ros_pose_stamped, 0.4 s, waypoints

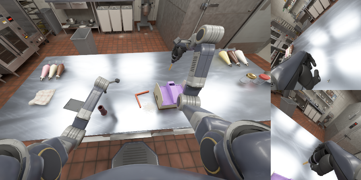R 604 -301 331, 14 0 -99, 99 0 14, 28, tips 15 27 124, 23 69 125, 6 69 124, -10 43 56, -22 41 51. L 562 213 76, -3 12 -99, -93 -37 -2, 3, tips 17 -34 106, 18 -60 108, 6 -43 74, -10 -40 66, -21 -39 59. Base. Camera 109 -6 676, 59 -4 -81, -7 -100 0
right_pose: {position: {x: 0.6042, y: -0.3010, z: 0.3306}, orientation: {x: 0.706, y: 0.705, z: 0.049, w: 0.049}}
right_gripper: {position: 0.0276}
right_thumb: {thumb_x: 0.0152, thumb_y: 0.0265, thumb_z: 0.1237}
right_index: {index_x: 0.0226, index_y: 0.0692, index_z: 0.1252}
right_middle: {middle_x: 0.0058, middle_y: 0.0690, middle_z: 0.1238}
right_ring: {ring_x: -0.0099, ring_y: 0.0427, ring_z: 0.0559}
right_little: {little_x: -0.0217, little_y: 0.0415, little_z: 0.0511}
left_pose: {position: {x: 0.5620, y: 0.2135, z: 0.0763}, orientation: {x: -0.827, y: 0.559, z: 0.049, w: 0.042}}
left_gripper: {position: 0.0029}
left_thumb: {thumb_x: 0.0173, thumb_y: -0.0337, thumb_z: 0.1060}
left_index: {index_x: 0.0183, index_y: -0.0601, index_z: 0.1080}
left_middle: {middle_x: 0.0060, middle_y: -0.0431, middle_z: 0.0740}
left_ring: {ring_x: -0.0097, ring_y: -0.0399, ring_z: 0.0658}
left_little: {little_x: -0.0214, little_y: -0.0389, little_z: 0.0594}
base: {forward: 0.0000, left: 0.0000, turn_left: 0.000}

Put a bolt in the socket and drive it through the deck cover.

right_pose: {position: {x: 0.6038, y: -0.3008, z: 0.3318}, orientation: {x: 0.706, y: 0.705, z: 0.049, w: 0.050}}
right_gripper: {position: 0.0129}
right_thumb: {thumb_x: 0.0186, thumb_y: 0.0558, thumb_z: 0.1125}
right_index: {index_x: 0.0206, index_y: 0.0545, index_z: 0.1211}
right_middle: {middle_x: 0.0062, middle_y: 0.0543, middle_z: 0.1172}
right_ring: {ring_x: -0.0101, ring_y: 0.0428, ring_z: 0.0557}
right_little: {little_x: -0.0210, little_y: 0.0407, little_z: 0.0518}
left_pose: {position: {x: 0.5217, y: 0.2209, z: 0.0350}, orientation: {x: -0.868, y: 0.488, z: 0.080, w: 0.054}}
left_gripper: {position: 0.0033}
left_thumb: {thumb_x: 0.0173, thumb_y: -0.0336, thumb_z: 0.1060}
left_index: {index_x: 0.0185, index_y: -0.0605, index_z: 0.1072}
left_middle: {middle_x: 0.0060, middle_y: -0.0431, middle_z: 0.0742}
left_little: {little_x: -0.0209, little_y: -0.0388, little_z: 0.0593}
base: {forward: 0.0000, left: -0.0001, turn_left: 0.000}
